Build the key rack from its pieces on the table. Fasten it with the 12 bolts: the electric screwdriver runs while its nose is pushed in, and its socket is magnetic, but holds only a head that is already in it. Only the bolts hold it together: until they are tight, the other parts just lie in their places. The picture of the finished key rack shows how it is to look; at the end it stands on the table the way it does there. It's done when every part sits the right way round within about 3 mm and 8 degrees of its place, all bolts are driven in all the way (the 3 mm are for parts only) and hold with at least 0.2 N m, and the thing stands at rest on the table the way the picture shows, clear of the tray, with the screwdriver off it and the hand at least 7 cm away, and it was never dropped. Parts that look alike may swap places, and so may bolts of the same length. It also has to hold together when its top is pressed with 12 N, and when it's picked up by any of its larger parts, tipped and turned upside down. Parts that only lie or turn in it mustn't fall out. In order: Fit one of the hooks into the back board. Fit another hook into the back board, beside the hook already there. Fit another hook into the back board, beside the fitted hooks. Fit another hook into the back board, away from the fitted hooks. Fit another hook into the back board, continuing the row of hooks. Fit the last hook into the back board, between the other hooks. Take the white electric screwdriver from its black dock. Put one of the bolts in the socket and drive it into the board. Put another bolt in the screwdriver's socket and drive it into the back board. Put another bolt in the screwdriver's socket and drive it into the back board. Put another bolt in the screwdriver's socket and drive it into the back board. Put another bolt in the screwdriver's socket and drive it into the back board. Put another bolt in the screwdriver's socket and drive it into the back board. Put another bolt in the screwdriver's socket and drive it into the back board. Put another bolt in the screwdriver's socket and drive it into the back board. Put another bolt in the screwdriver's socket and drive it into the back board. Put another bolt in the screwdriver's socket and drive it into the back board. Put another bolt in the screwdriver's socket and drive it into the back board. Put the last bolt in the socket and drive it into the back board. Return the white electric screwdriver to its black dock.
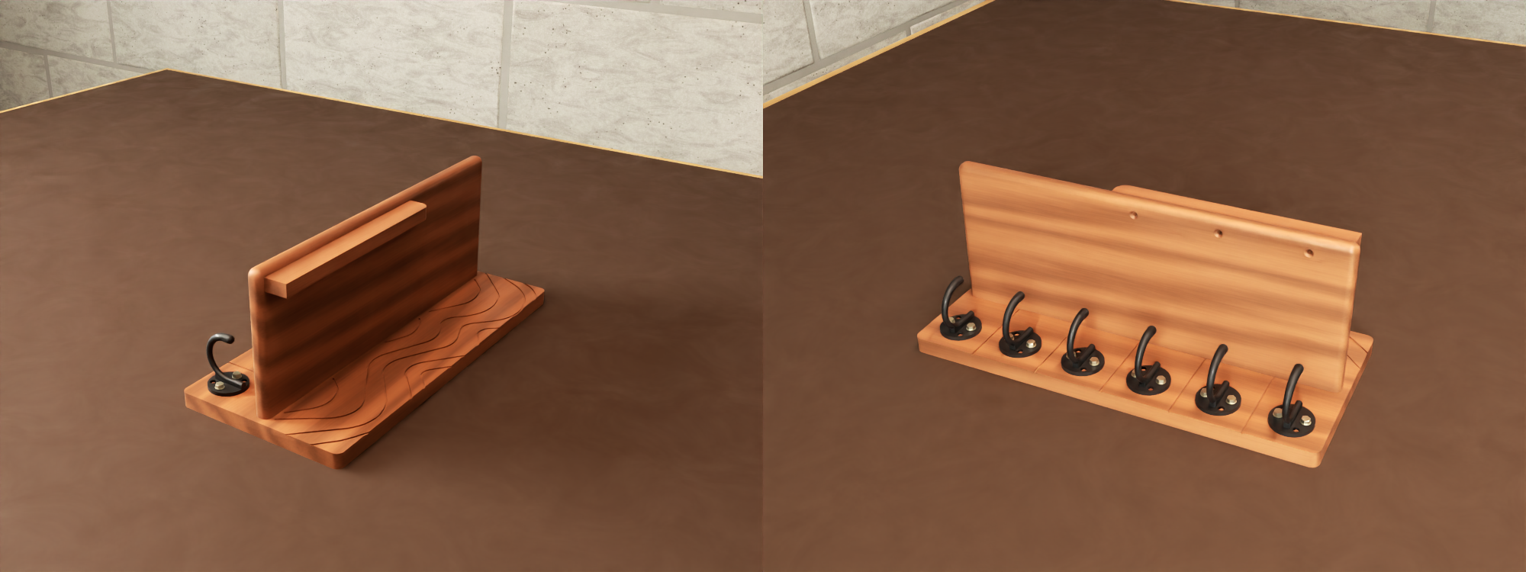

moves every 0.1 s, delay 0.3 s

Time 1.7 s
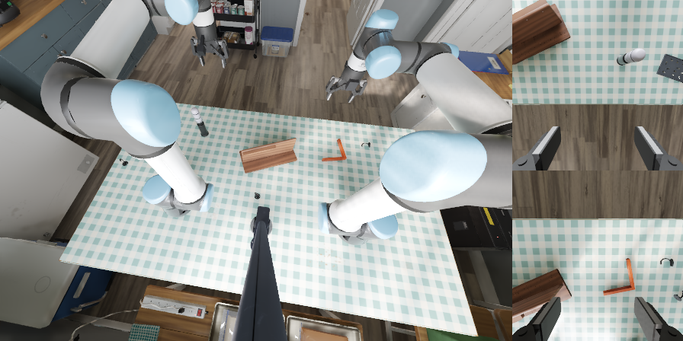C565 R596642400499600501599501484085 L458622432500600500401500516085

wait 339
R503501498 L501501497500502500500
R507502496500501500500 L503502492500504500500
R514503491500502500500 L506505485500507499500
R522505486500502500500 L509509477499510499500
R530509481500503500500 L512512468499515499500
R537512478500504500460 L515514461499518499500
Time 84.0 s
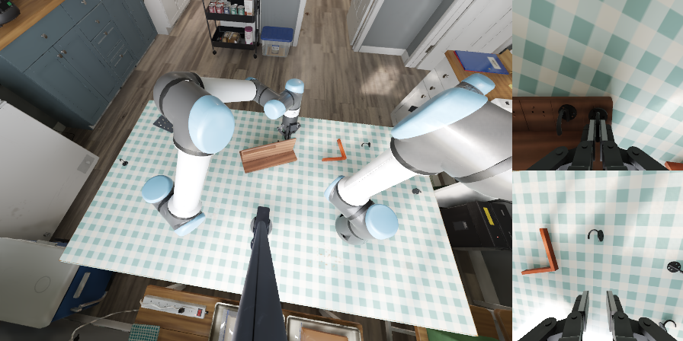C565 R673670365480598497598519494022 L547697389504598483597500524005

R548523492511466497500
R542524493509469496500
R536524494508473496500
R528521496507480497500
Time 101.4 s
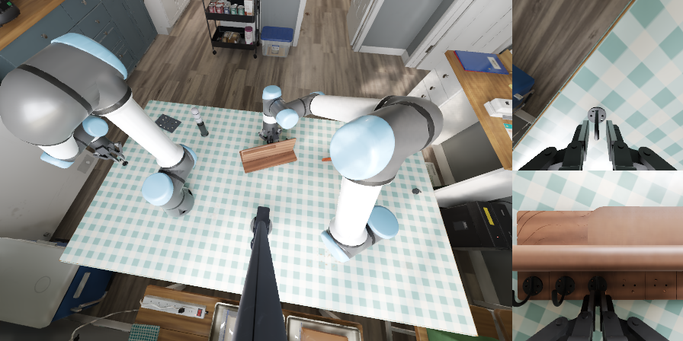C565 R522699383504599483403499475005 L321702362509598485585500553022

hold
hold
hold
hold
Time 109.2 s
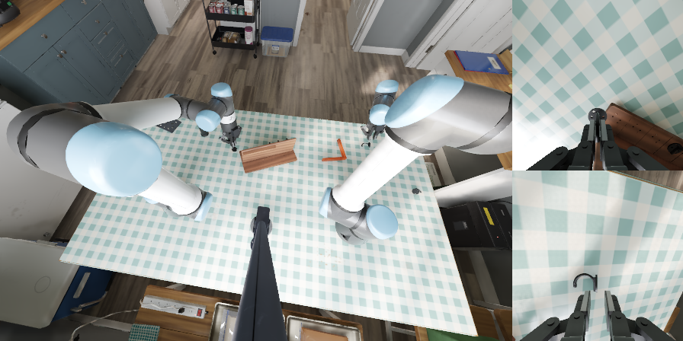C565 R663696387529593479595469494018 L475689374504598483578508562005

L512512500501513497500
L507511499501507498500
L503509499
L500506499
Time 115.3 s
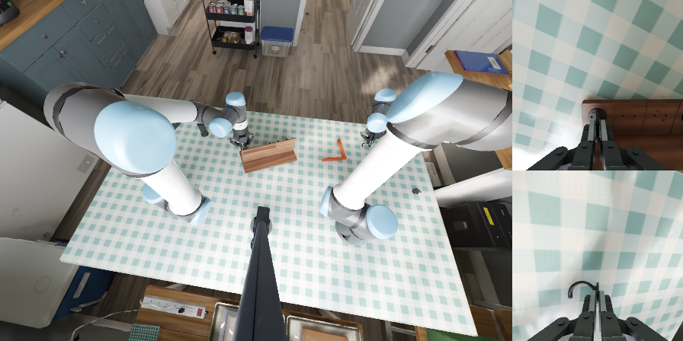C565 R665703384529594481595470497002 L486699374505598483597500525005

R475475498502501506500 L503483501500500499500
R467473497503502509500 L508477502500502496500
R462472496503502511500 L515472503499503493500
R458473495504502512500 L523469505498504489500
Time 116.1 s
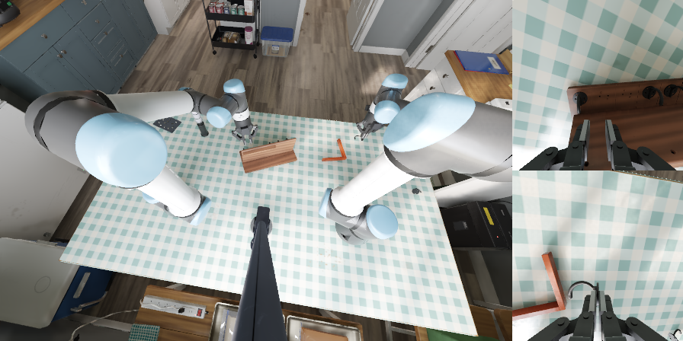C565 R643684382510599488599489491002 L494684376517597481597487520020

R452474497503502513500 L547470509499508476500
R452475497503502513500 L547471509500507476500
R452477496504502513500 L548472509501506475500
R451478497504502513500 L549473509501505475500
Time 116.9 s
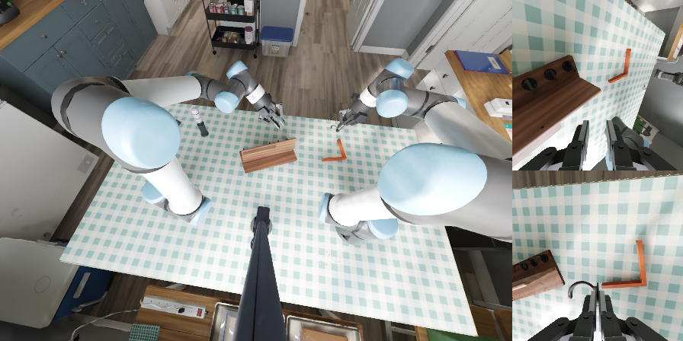C565 R602662380476597501596524487002 L534658382567568470572430501021

R471489497502501508500 L536492505502501485500
R480493498501501506500 L528497501501500489500
R487496499501501504500 L519500498500500493500
L512502498
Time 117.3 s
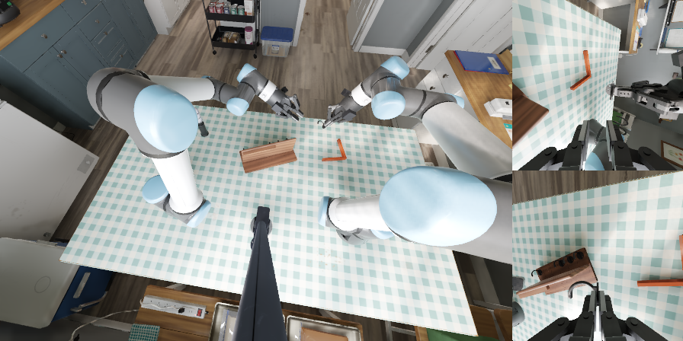C565 R584655379462592506591538485002 L554651385582548468549413494021

R498500500 L506503499
L502502500
R500500500
hold
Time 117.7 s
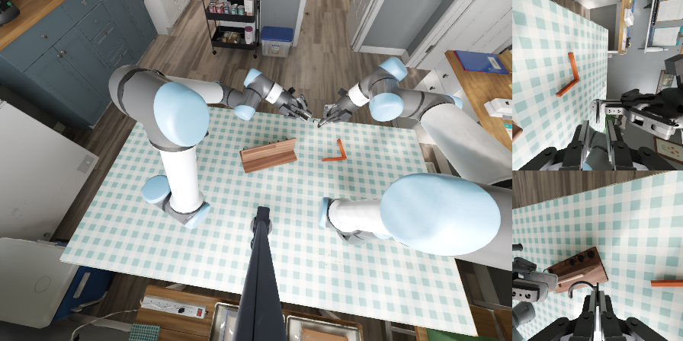C565 R579654378458591508589543485002 L561651384585542468542410493021

hold
hold
hold
hold
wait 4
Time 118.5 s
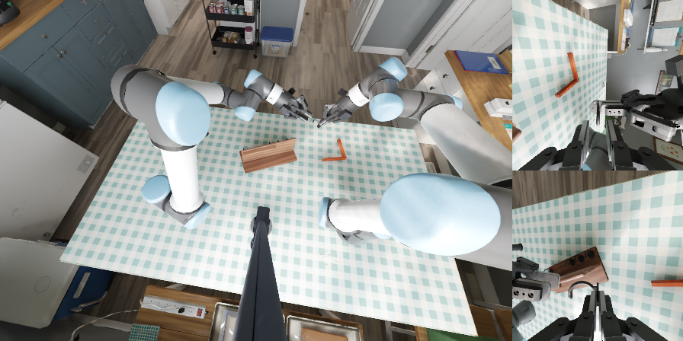C565 R579654378458590508589543485002 L561651384585542468542409493021

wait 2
L502501499501500500500
L505502499
L508504498
L511505497501501500500
L512506496
L511504496
L508503497
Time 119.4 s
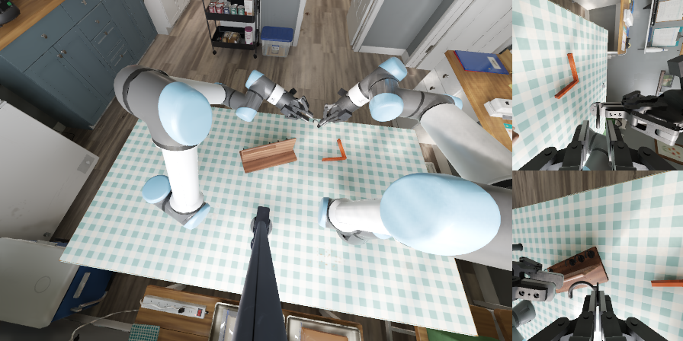C565 R579654378458590508589543485002 L563652384585542468542409492021

L505503498
hold
hold
hold
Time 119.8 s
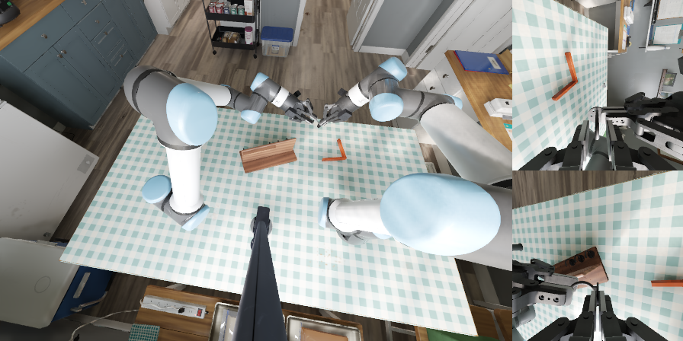C565 R579654378458590508589543485002 L568654382585542468542410491021

L500500500500500500478
hold
hold
hold
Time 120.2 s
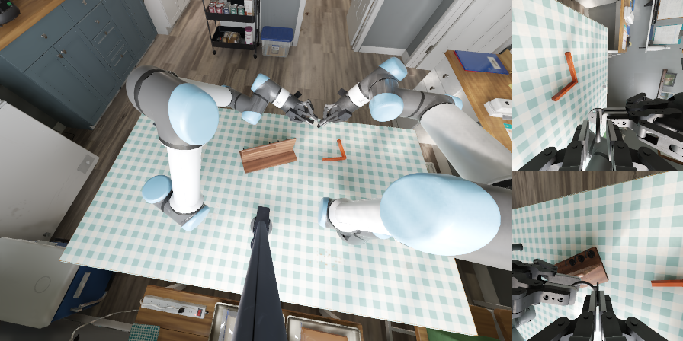C565 R579654378458590508589543485002 L568654382585542468542410492021

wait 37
R500500500500500500514
R500500500500500500507
hold
hold
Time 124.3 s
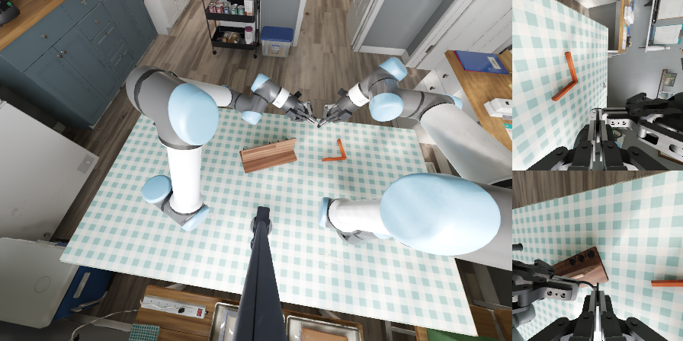C565 R579654378458590508589543485002 L568654382585542468542410492005

hold
R501498500
R502495499
R505491499
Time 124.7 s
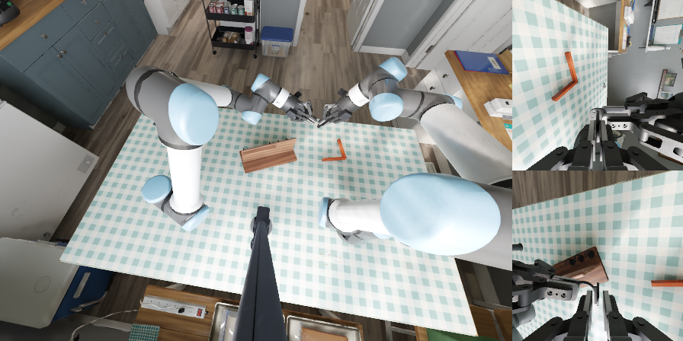C565 R579654378458590507589543485013 L568654382585542468542410492005

R507487498 L499499500
R512485496500499500500 L495500500500499502500
R518486494 L489501500499499506500
R526490490499499499500 L480503500498499511500
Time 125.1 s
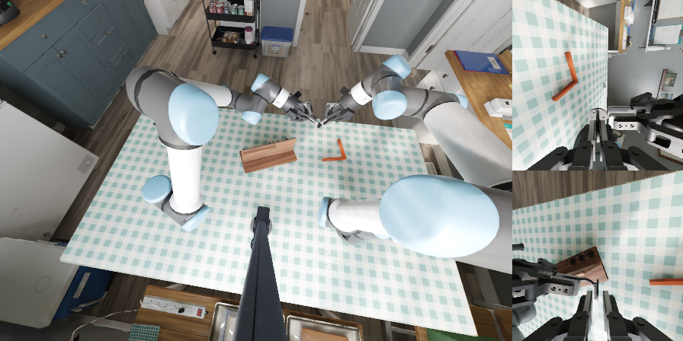C565 R581651378458590508589543485013 L568654382585542468542410492005

R532497486498498499500 L470505499497498516500
R539502483498497499500 L459509499497496521500
R544506480497497498500 L452514499497495526500
R546509479497497498500 L449518500497494528500
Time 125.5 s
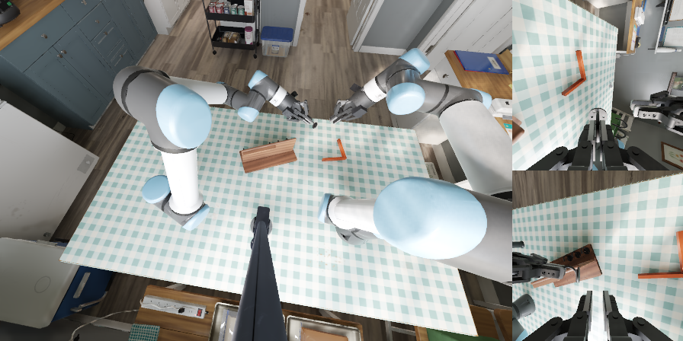C565 R590646374459591507590542487013 L562655382580551469552414494005

R547513478497497498505 L448523500497493530500
R547516479497496498500 L450528500498492530500
R546516480497496497500 L453531499500492529500
R546517479497497497500 L455534498501491529500
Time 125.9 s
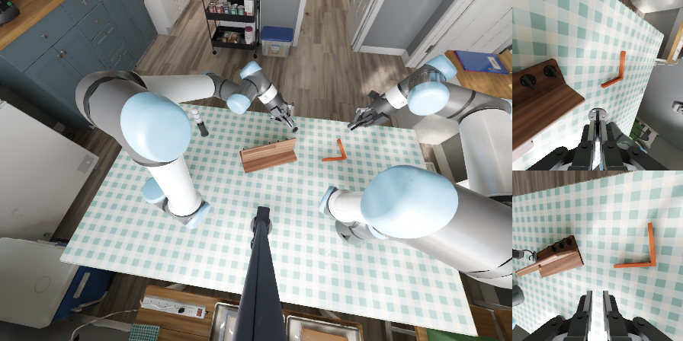C565 R609649366460591503591540489013 L541662382560575472578438504005

R546516478498497497500 L458534498502491527500
R546517478497496498500 L464535499503492524500
R545517478497496498500 L472534499503493520500
R545518479497497497500 L482532498502495514500
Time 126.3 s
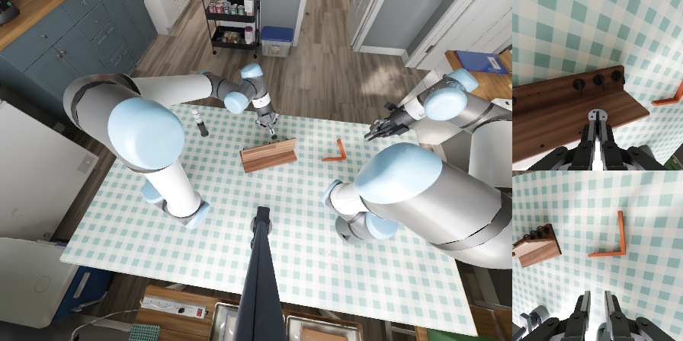C565 R628655356462593499592538492018 L521675382529593477595474516005

R546518479497497497500 L490528497502497509500
R546518479497496498500 L497523497
R546518479497496498500 L501517498501499501500
R545519480497496497500 L501511498
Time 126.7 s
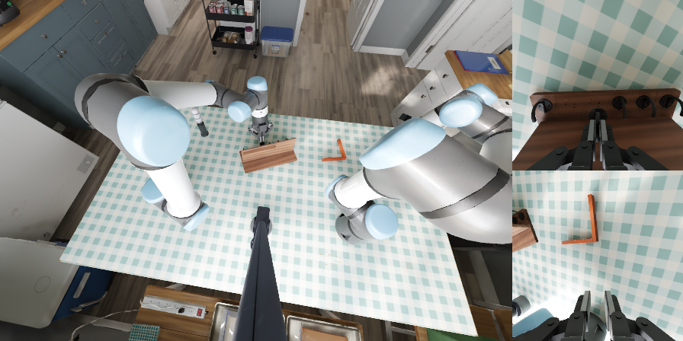C565 R648663347464593494593535496018 L510690381507598482597498524005

R545519480497496497500 L500507498
R545520481497497497500
R546521481498497498500 L500501500
R546522480498496498500
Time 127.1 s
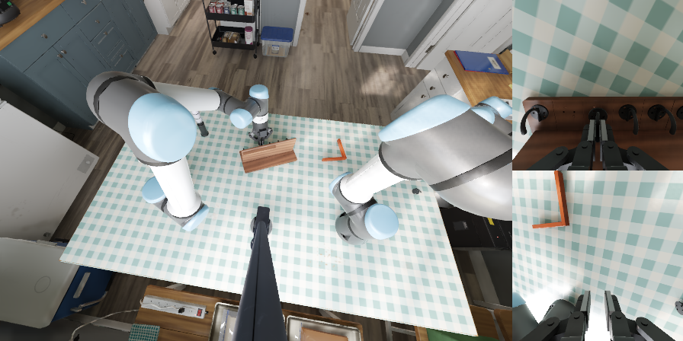C565 R668671337467594489594533500018 L510696380505598483597499525005

R544523481497496498500
R543524481497497497500
R541524480497497497500
R537524481498497498500
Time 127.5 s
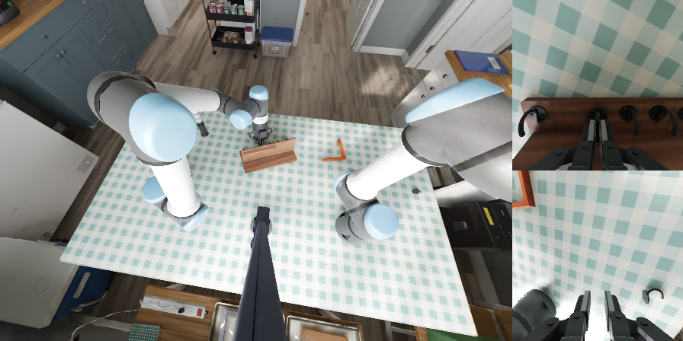C565 R687679328469594485595532503018 L510697380505598483597499525005

R530525484498497498500
R522521488
R513516491
R506510494499499499500
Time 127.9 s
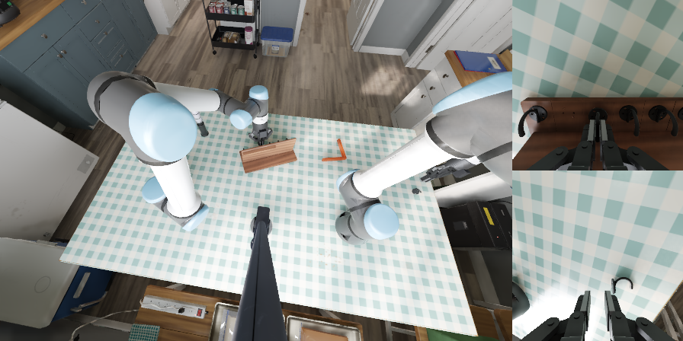C565 R703689320471594480595530506018 L510697380505598483597499525005

R502507497
R500503499
hold
hold
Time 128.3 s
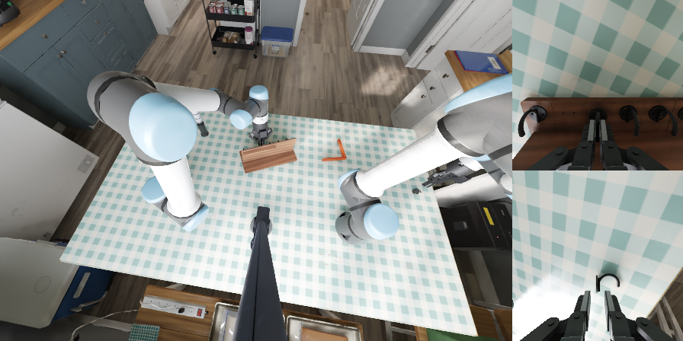C565 R708695316473594478595530507018 L510697380505598483597499525005

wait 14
R500501499
R499503498 L501501500
R498506497501499501500 L501503499
R496510496 L500504499
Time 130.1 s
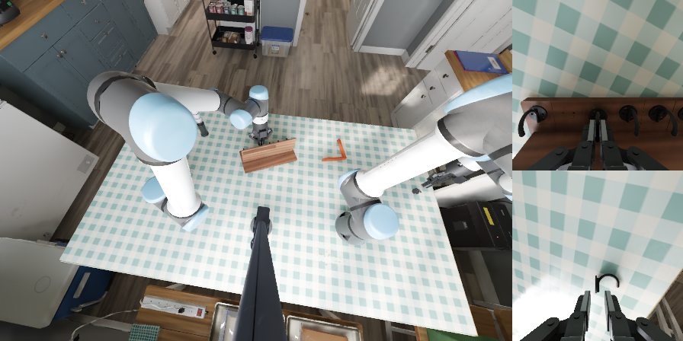C565 R708696316473594478595529507018 L510697380505598483597499525005

R495513496500499502500 L500504499
R495514496 L500504500
R496512496 L500504500
R497508497501500500500 L500503500
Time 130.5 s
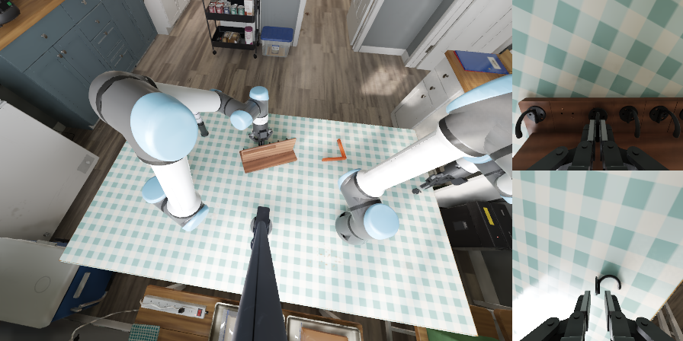C565 R707699315472594479595530508018 L510698380505598483597500525005

R499505499 L500503499
hold
hold
R500500500500500500482
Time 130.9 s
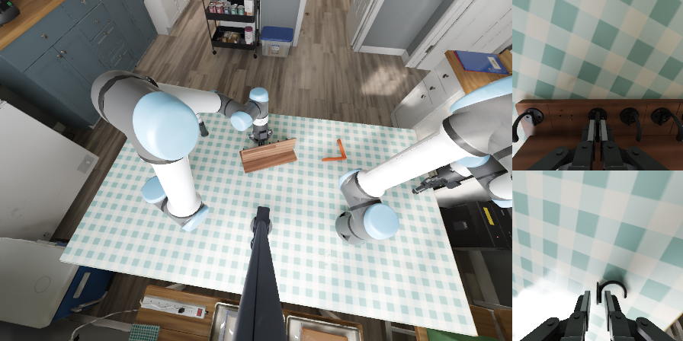C565 R705704314471593479595531509018 L510699380505598483597499525005

hold
hold
hold
hold
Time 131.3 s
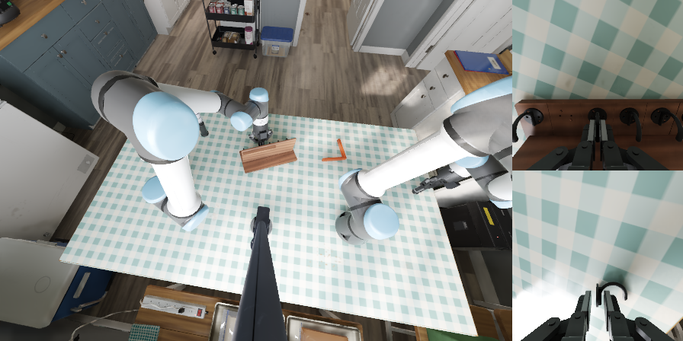C565 R705704314471593479595531509004 L510699380505598483597499525005

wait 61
L499503499500500501514
R500498500
R499496499
R496492501500499500500 L500498500
R492488503502497500500 L500495500
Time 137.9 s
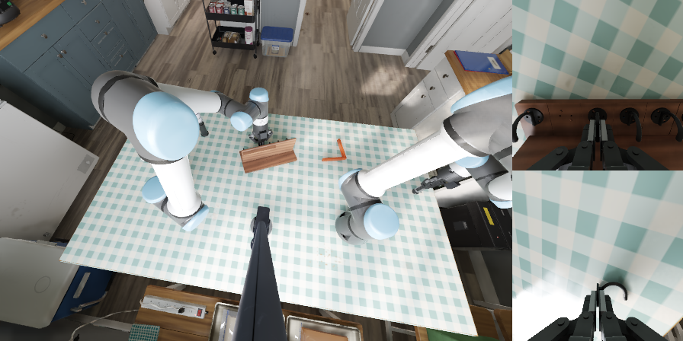C565 R705704314471593479595531509002 L510699380505598483597500525006

R484485506504494500500 L501491500
R476483509506492501500 L501486500
R467482511507489502500 L503481500498497499500
R458483512509486503500 L506477499496492499500
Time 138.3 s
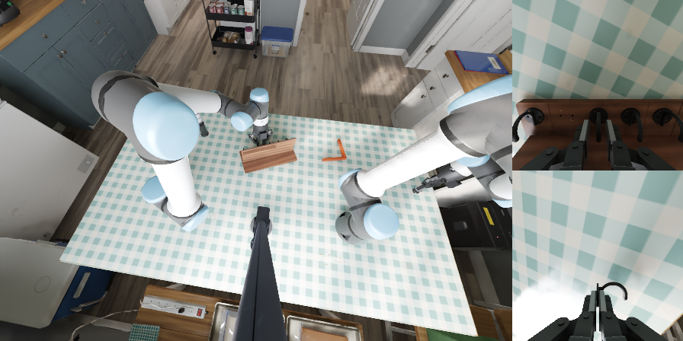C565 R704701314472594480594531511002 L510699380504598483597500525020

R454484514511484502500 L512474498492487499500
R452485516512483502500 L518471498489482499500
R453485517512483502500 L522472498486477500500
R452484518512483501500 L526472498483473500505
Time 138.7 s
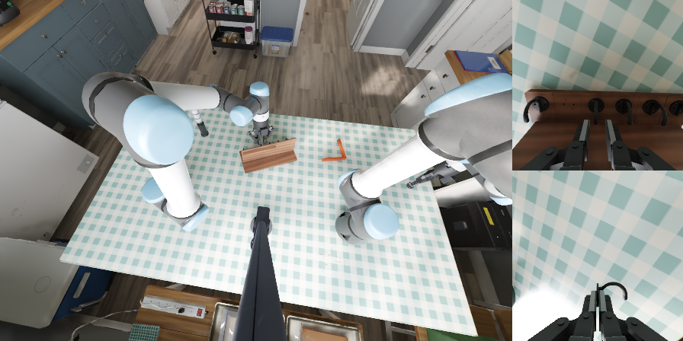C565 R690694319473595485590530530002 L512691379506598481595500530020

R451484517512483500500 L529473497480471501500
R452485515512483500500 L530473496479472503496
R451484516512482500500 L530474496478472504500
R449483517512482500500 L531475496476473505500
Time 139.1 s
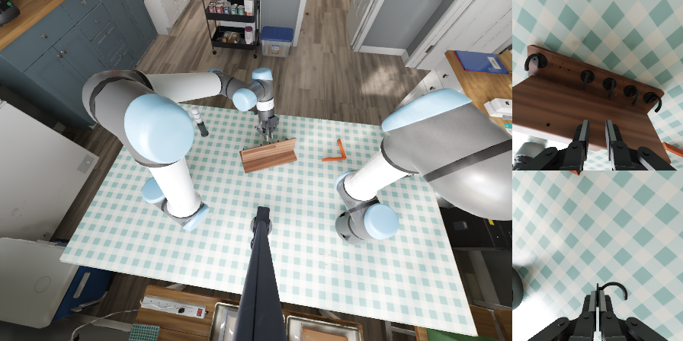C565 R669687327475597495579523557002 L521679378515593466580508559026

R449482516511482499500 L531475496475474506500
R451482515511482498500 L531475495474475507500
R452483515512483498500 L532476495474477509500
R452484515512483498500 L534477495473478510500
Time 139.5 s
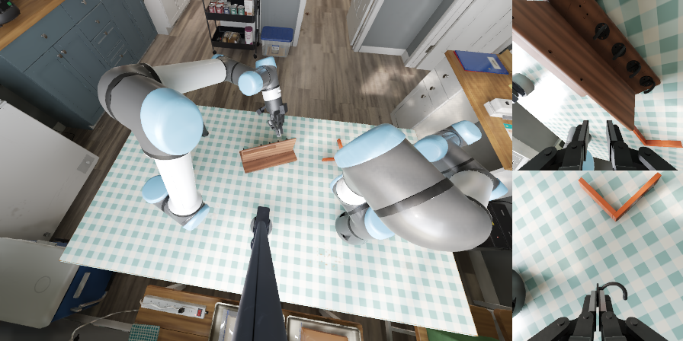C565 R647680334477597505561510579002 L534667376527581448549535580022

R452483514511482497500 L533480494473480510500
R451481514511482497500 L531482493474483510500
R451480514511483496500 L528486493478486509500
R451480515511483495500 L525491492482489507500
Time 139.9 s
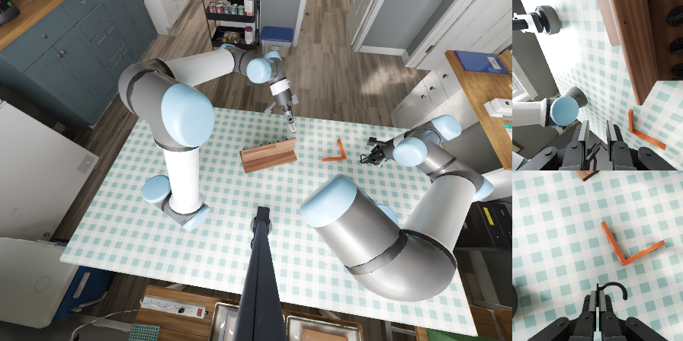C565 R626673340480597516538493592002 L547656374539563433514568572022

R453479514511482495500 L519497491487493504500
R454478513511482495500 L514501491491496502500
R455479510511483494500 L509502493495498501500
R456482508510484493500 L505502495
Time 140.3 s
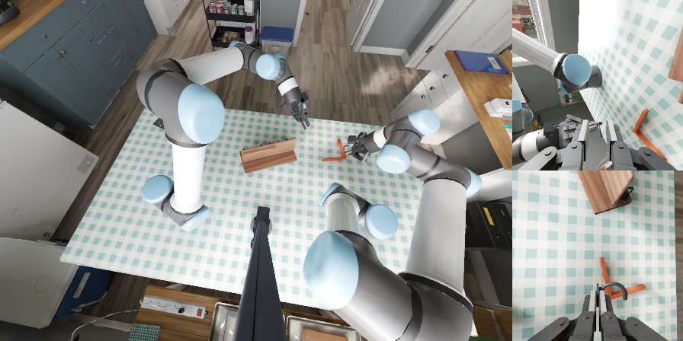C565 R605664347482595525511477597002 L560650371546546424489588547022

R461486505509486494500 L503502497
R468491502508488495500 L501501499
R477496501506491496500
R485500501503495498500
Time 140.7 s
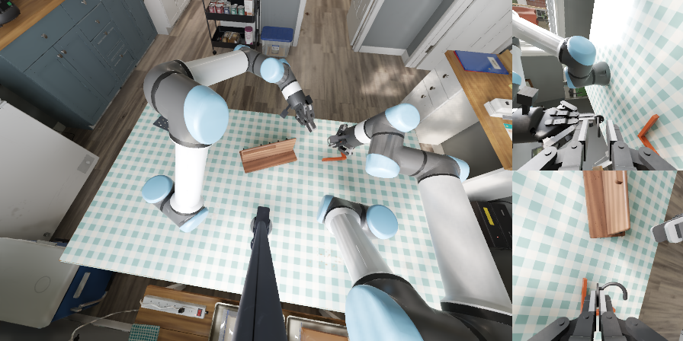C565 R585656351484593534483463592002 L564650367548541422485591539022

R492501501502498499500
R497501500501499500500
R500500500
hold
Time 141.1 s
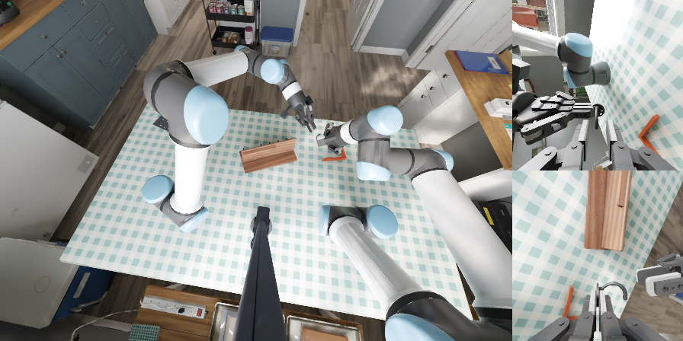C565 R574654352484591539469458585002 L564651367548541422485591539022

hold
hold
hold
hold
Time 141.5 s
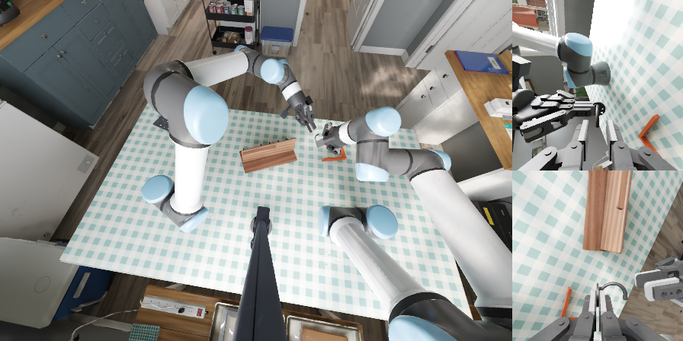C565 R574654352484590540468457584002 L564651367548541422486591539022

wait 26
L501500499
L502501498500500501500
L504503495500500502500
L506504492500500502500
L507505490
L507505491500499501500
L506505492
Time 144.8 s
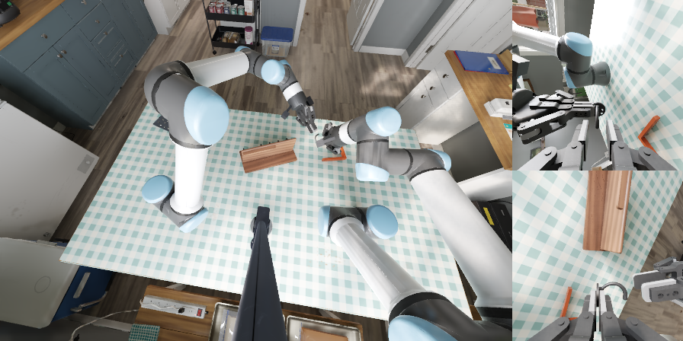C565 R574654352484590540468457584002 L565651366547542422484591539022

L504503495
L502502497
hold
hold
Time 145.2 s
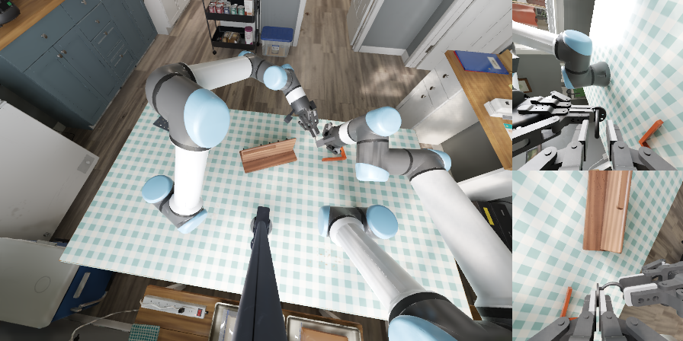C565 R574654352484590540468457584002 L568653362547543423483590539022

hold
L500500500500500500478
hold
hold
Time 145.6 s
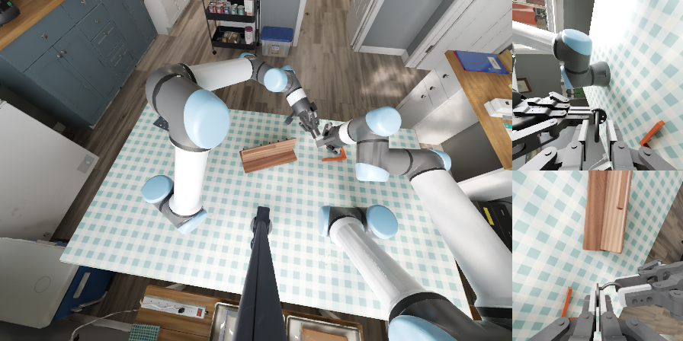C565 R574654352484590540468457584002 L568654361547543423483590539022

hold
hold
hold
hold
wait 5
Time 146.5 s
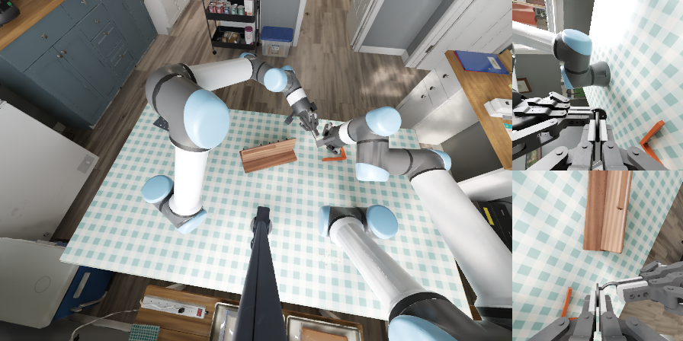C565 R574654352484590540468457585002 L568654361547543423483590539005

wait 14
R500500500500500500514
R500500500500500500507
hold
hold
hold
R500498499
R501495498
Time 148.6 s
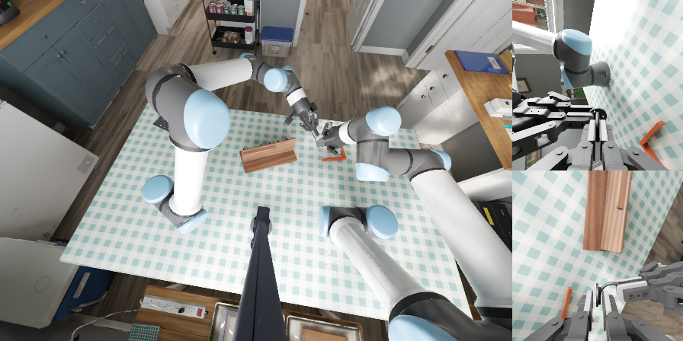C565 R574654352484590540468457585013 L568654361547543423483590539005

R502491496
R503487494500501500500
R504483495499504501500 L496499502502501499500
R504480497497508502500 L491500504505503498500
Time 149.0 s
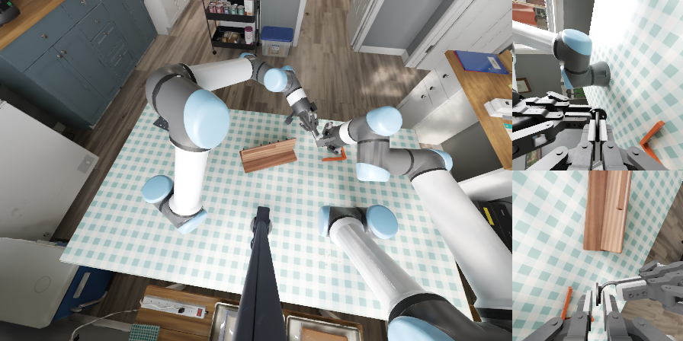C565 R574653351484590540468457584013 L568654361547543423483590539004

R505481500494514504500 L483501506509505496500
R505483504492520506500 L475504508513508494500
R505486508491526507500 L466506511519512491500
R505488510490530508540 L460509513523516490500
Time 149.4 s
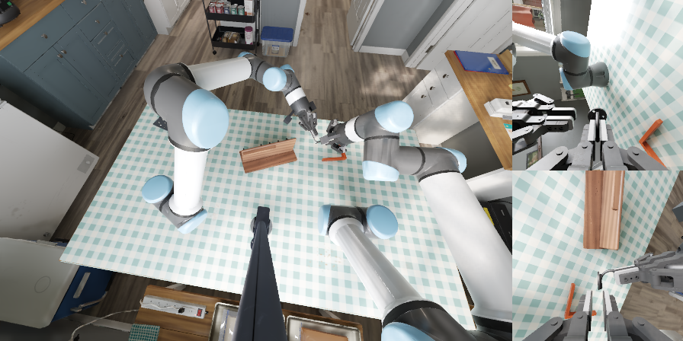C565 R575646349485591540474458587013 L566654362546544423485589543005

R506489511489533508540 L455511515526519489500
R506490512489533507540 L453513516527521489500
R506491513489534506531 L452514517527524490500
R506490513490535505500 L453515518526525492500
